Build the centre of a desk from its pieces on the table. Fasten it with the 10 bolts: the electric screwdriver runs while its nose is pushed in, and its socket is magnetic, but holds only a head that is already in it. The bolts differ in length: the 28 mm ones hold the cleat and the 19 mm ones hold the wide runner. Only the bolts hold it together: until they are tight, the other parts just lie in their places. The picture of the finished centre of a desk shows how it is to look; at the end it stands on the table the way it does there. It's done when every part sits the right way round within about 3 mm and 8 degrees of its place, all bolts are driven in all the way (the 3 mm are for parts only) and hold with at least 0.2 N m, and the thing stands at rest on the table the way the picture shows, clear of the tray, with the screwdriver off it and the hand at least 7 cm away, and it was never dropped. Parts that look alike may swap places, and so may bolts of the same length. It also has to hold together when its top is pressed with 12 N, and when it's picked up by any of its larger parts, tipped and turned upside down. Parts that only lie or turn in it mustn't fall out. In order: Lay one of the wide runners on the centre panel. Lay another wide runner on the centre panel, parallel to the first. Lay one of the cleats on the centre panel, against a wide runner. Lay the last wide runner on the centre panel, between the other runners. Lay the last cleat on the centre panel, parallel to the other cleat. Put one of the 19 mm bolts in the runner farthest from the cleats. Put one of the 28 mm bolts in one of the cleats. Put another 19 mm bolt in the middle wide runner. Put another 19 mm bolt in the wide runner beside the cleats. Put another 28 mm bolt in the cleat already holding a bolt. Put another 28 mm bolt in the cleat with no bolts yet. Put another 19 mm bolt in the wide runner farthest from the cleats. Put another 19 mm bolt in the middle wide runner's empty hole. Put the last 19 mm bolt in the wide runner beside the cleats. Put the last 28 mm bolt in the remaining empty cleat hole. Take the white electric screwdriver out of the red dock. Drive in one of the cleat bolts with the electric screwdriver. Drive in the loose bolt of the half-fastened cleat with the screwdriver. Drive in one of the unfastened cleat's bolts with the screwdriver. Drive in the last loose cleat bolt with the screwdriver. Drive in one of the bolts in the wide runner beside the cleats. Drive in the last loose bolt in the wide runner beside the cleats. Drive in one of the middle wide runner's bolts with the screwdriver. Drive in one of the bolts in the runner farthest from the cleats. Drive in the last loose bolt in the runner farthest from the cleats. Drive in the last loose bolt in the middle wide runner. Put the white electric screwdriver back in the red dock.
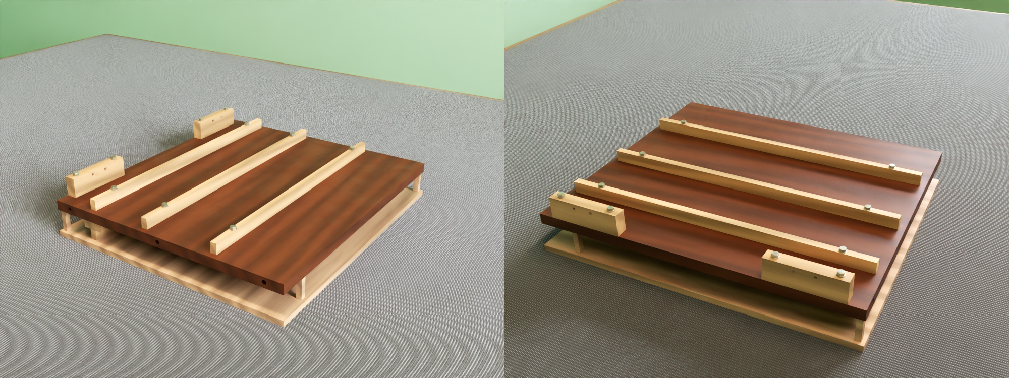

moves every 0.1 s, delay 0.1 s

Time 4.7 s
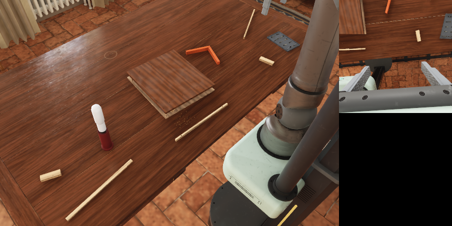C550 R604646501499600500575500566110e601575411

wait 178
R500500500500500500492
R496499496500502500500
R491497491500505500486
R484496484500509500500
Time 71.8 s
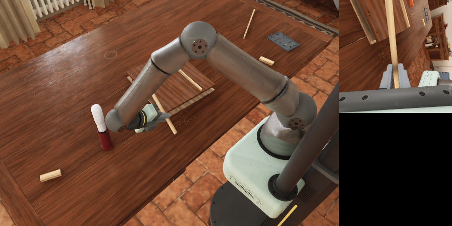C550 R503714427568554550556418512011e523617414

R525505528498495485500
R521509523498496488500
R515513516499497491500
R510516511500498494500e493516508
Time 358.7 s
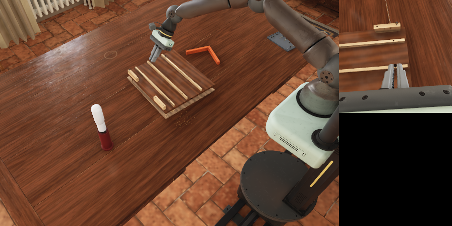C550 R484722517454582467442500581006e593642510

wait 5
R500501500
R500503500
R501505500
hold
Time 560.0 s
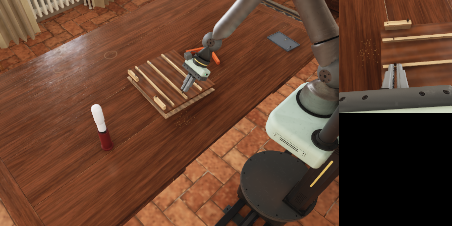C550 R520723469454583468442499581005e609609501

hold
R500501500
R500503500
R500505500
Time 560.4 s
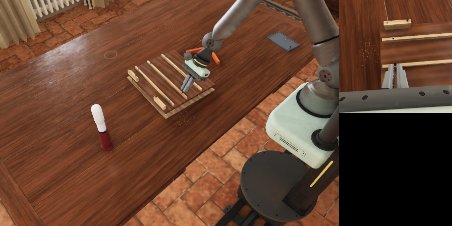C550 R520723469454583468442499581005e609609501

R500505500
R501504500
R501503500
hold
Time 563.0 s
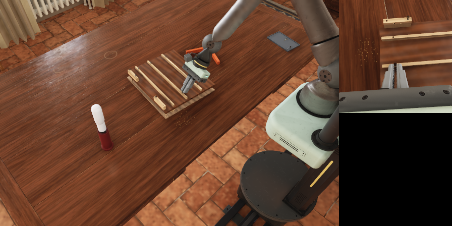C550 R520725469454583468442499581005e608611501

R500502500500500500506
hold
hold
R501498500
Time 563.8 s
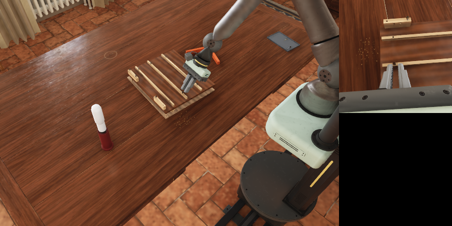C550 R520723470454583468442499581011e609610501

R503479502
R502477502
R502481502
R502487501
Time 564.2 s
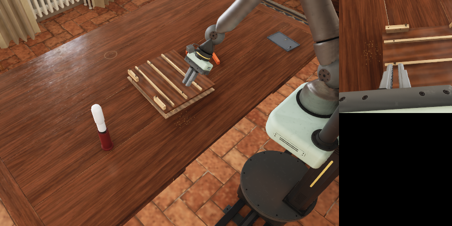C550 R522714470453583468442498581011e614605499

R501494501
hold
hold
hold
hold
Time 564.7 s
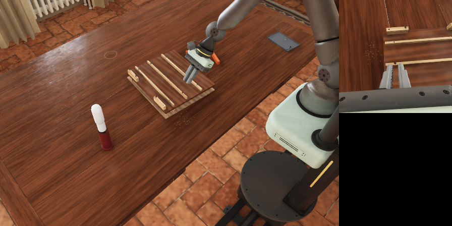C550 R522712471454583468442499581011e616603498

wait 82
R503499503499502499500
R508497506497504498504
R515496512495508498500
R521496518493511497500
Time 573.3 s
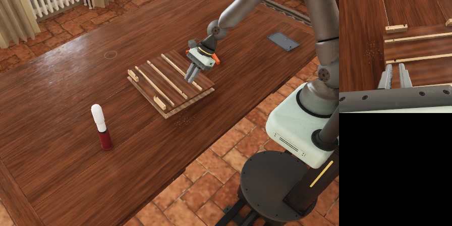C550 R525711472454582468446502584015e618602499

R526495520492513496500
R528495520491514495500
R529496519490514495500
R528497521490515495503
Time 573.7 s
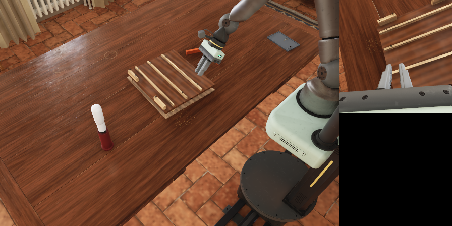C550 R537709481452581467465516592015e630600502

R527499521490515495500
R527502521490514495497
R527502522490514494500
R527501522490514494500
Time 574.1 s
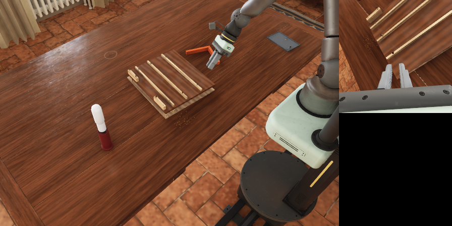C550 R549709490450580466488533594015e643600504

R527501522490515495500
R527500523490515495500
R527500522490514494500
R527502522490514494500
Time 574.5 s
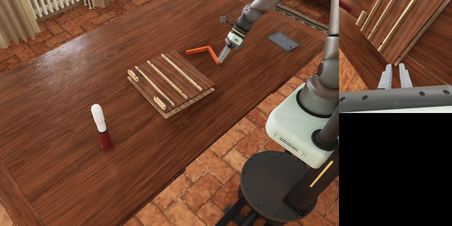C550 R561709500449578465512547587015e653600503

R528502522490514495500
R528502522489514495500
R528502522489514494500
R528502521490514494500
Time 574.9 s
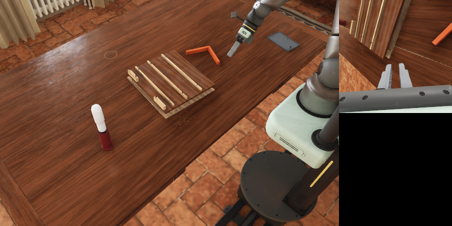C550 R574710510447576463534559573015e660600502

R528501519490513494500
R528501518489513494504
R528501519489514494500
R527501520490514494497
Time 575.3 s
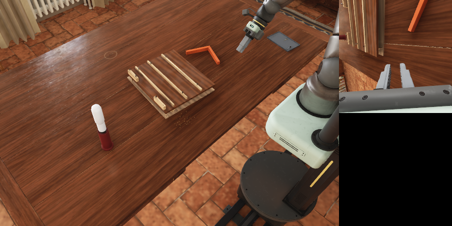C550 R587710518446575462554566553019e665599501

R528502521489513494500
R529501522489513494500
R529501522489514494500
R528502521489514494500
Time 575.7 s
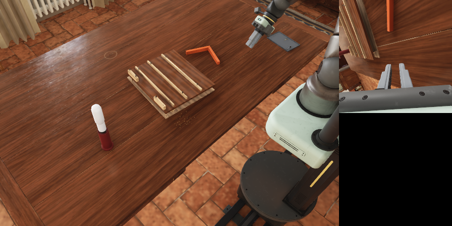C550 R600710528444574462568567529016e668600501

R529502522489513494500
R529500523489513493505
R528501523489513493500
R528504523489513494497
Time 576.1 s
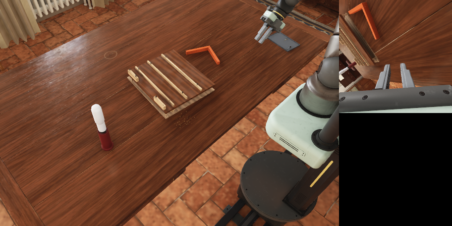C550 R613711538443572461578563502021e670603503

R529503522489513494500
R528501521489513493500
R527501521489512493500
R528503521489512494500
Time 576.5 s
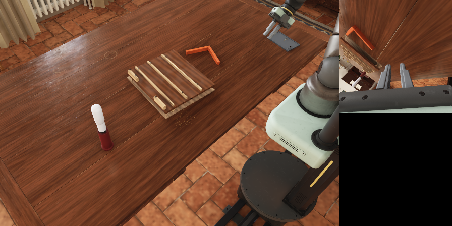C550 R626712547442571460581553475018e672607507

R529504521489513494500
R528503522488513493500
R527503523488512493500
R527504522489512493500
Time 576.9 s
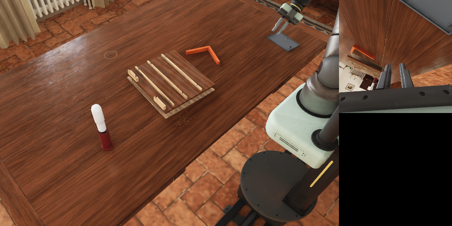C550 R639713557441569459578538451018e674613511

R527506521489513493500
R527509520488513494500
R528515520488512494500
R529519520489512493500
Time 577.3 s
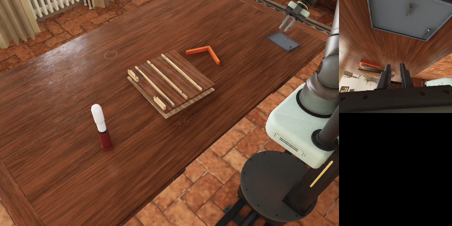C550 R653717567439567458568517429018e677627519

R525521518490510494500
R520522516492508495500
R513523512494506496500
R508521508497504498500
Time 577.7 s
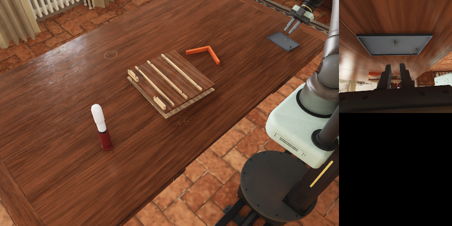C550 R662726574439566457560503420018e679639524

R504516504499502499500
R501511501
R500506500
hold
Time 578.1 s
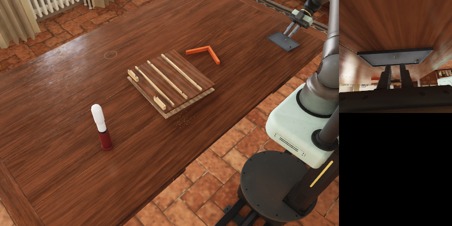C550 R663732575438566457558501418018e680647526

hold
hold
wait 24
R500501500500500500496
R501504500
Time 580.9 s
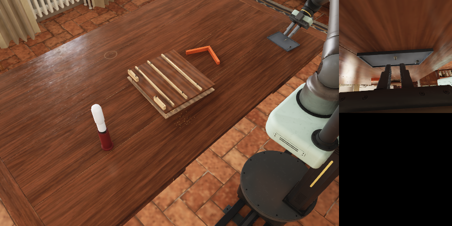C550 R663732575438566457558501418015e680647526

R501506499
R501506499
R500505500
R500505500
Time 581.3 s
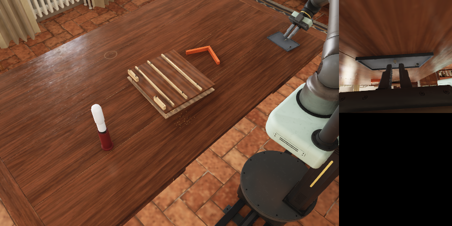C550 R664735575438566457558501418014e680648526

R500504500
hold
R500501501
R500501500500500500486
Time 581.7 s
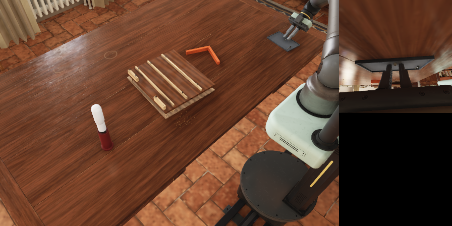C550 R664736575438566457558501418014e680650526

hold
R500500500
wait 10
R500495500
R500489500
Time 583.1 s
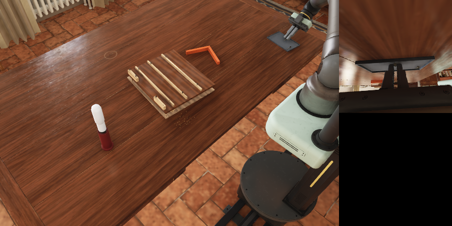C550 R664736575438566457558501418006e680650526

R500483500
R500480500
R500484500
R500491501
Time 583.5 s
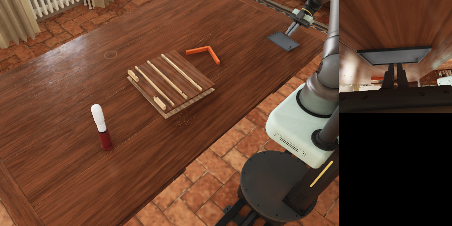C550 R664729575438566457558501418006e680645525

hold
hold
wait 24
R499500500
R495497496500500499500
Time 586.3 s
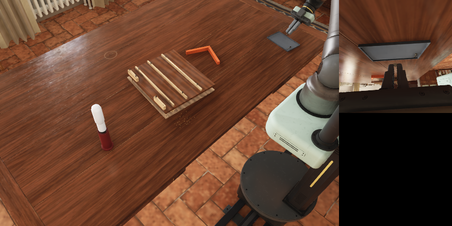C550 R664727575438566457558501418006e680644525

R490493490501500498500
R482488485503500496500e493463489
R475485482504500495500
R470482478505500493500
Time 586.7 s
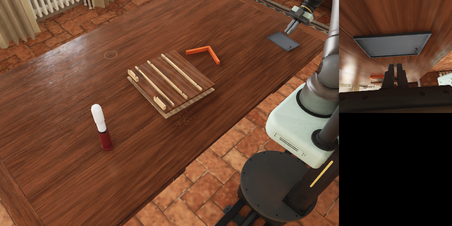C550 R659724572440569459557501418006e678634522

R468480475505500493500
R467482473505500492500
R465487472506500492500
R462491471506500492500
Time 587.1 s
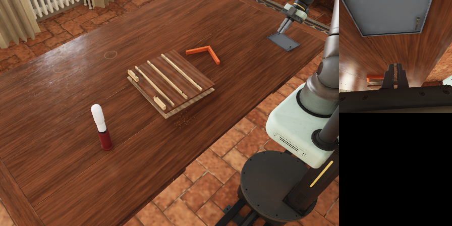C550 R644716561449578465557500418006e668613513

R462495471505499492500
R460499472505499492500
R458501471506500492500
R459500471506500492500
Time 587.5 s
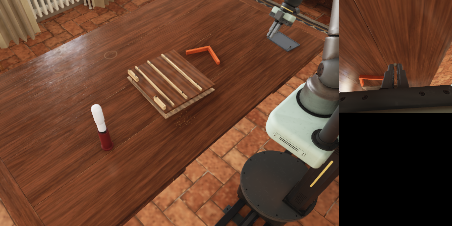C550 R627714548459587471558500418006e655598502

R461499472506500492500
R462498471506500492500
R463496470506500491500
R463497470506500491500e477487473
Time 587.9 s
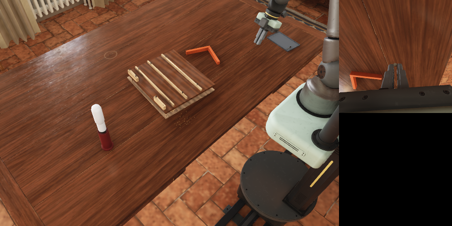C550 R609714535471593480558501418006e643590491

R462498470506500492500
R462499470506500492500
R462499470506500492500
R461498471506500492500
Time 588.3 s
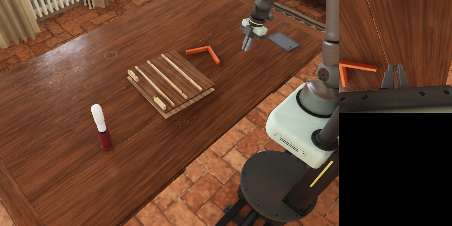C550 R592713522484598489558500418006e631585480

R460498471506500492500
R460499471506500492500
R461500471506500492500
R461499471506500492500
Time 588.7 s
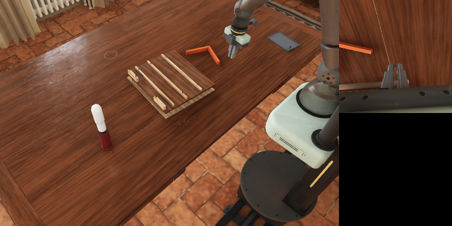C550 R574713509496600498558501419006e618585470

R460497470506500491500
R460496469506500491500
R461497469507500492500
R463497470507500492500
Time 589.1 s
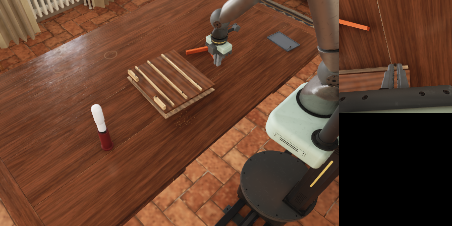C550 R556711496510599507558500419006e604588460

R464497471506500492500e472515485
R463497471506500492500
R461497471506500492500
R460498471506500492500
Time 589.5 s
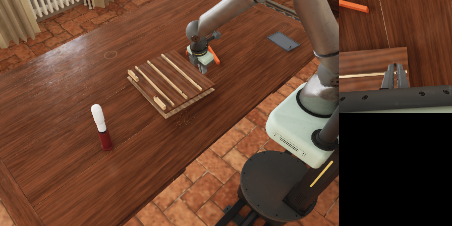C550 R539710483522596517558501419006e591594452

R462499473506500492500
R463500471506500492500
R463501470506500492500
R464504472506500492500
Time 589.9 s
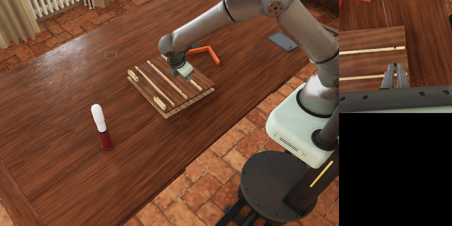C550 R522709470534590525558501419006e577607444

R467507476505500493500
R473511481504500494500
R480516486503500496500
R488520492
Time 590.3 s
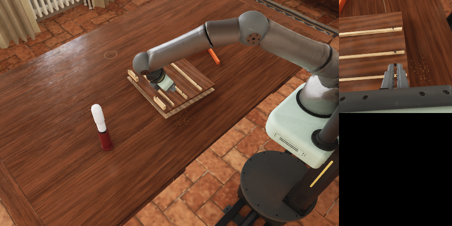C550 R506713459545583532558500418006e562631436

R495520497
R499516499500500500500
R500511500
R500506500
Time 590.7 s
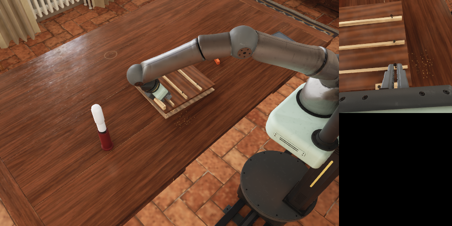C550 R504721457546582533558500418006e559636435

R500503500
hold
hold
hold
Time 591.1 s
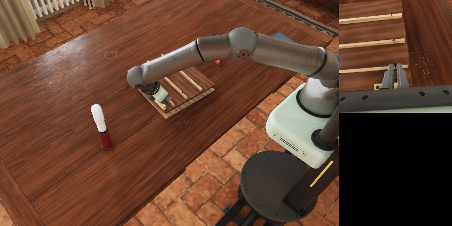C550 R504722457546582533558500418006e559637435

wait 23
R499501500
R499502500
R499504500
hold
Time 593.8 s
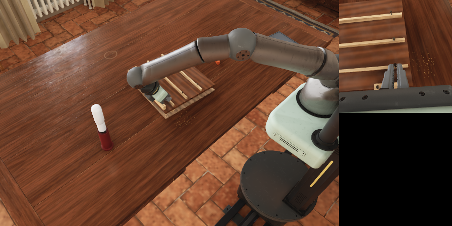C550 R503722457546582533558500418006e559637435

hold
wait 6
R500501500
R500503500
R500504499
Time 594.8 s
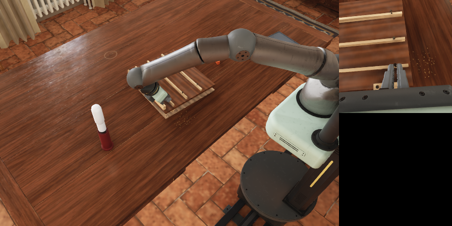C550 R503723457546582533558500418006e559638435

hold
R500501500
R500501500
R500502500
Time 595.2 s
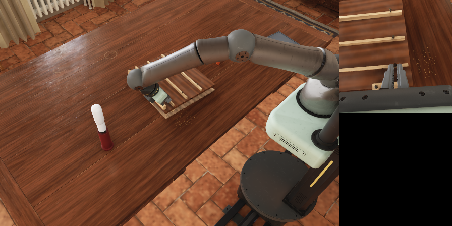C550 R503724457546582533558500418006e559639435

R500504499
R500505499
hold
R500501500
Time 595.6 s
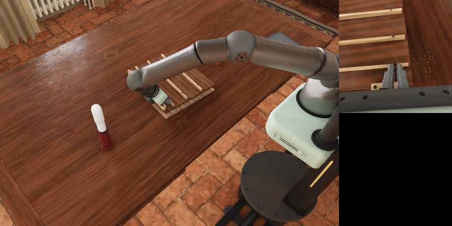C550 R503726457546582533558500418006e558639435

hold
hold
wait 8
R500500501
R500501501
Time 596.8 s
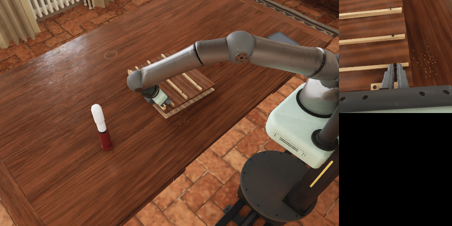C550 R503726457546582533558500418006e558640435

hold
hold
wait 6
R500501500500500500514
R500501500500500500505
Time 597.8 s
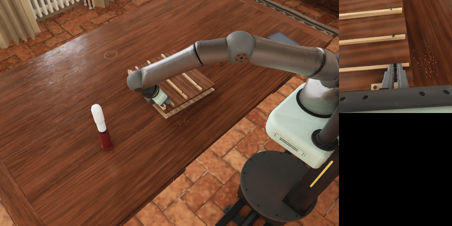C550 R503726457546582533558500418020e558640435

R500500500
R499497500
R498493499
R498489498
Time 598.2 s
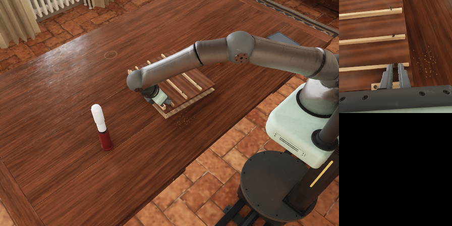C550 R503725457546582533558500418011e558640435

R498484498
R498479498
R498476498
R498479498
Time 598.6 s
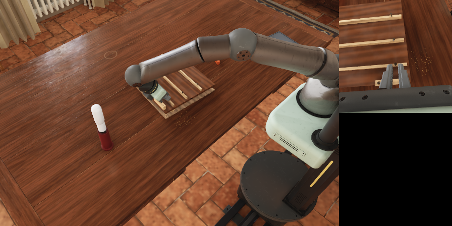C550 R502717456546582533558500418011e559637435

R499485499
R499493500
R500497500
hold
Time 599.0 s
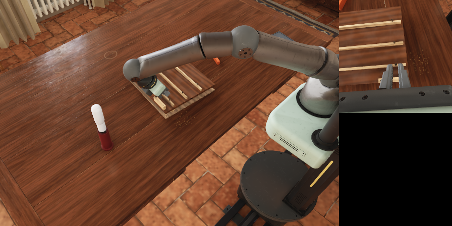C550 R501712456546582533558500418011e560635434

hold
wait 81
R503500503499500501500
R509500507498500502504
R518498513497500504500e515468512
